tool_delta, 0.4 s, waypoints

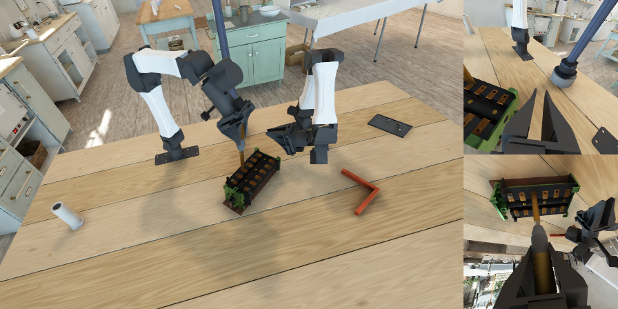R -24 461 529, 52 80 -30, 49 0 87, 30. L 84 554 662, -86 33 38, 41 5 91, 16. Camera 682, -8 70 71, 99 11 0

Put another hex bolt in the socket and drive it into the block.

R501500500501499501495 L500500500
